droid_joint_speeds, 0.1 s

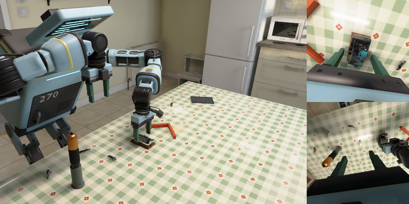R joints 140 19 -82 102 -70 100 -94, 433 -32 1047, 2 0 -100, 0 100 0, 66. L joints 124 36 -106 104 -91 75 68, 500 158 803, 0 0 -100, 0 -100 0, 80. Torso joints 350. Base. Camera 1111 -628 1429, -53 74 -41, 81 59 3

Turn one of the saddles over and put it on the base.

[-0.22, 0.05, -0.31, 0.60, -0.86, -0.44, 0.38, 0.73, 0.23, 0.04, 0.19, 0.05, 0.25, 0.27, -0.03, 0.27, 0.000, 0.000, 0.000, 0.00]
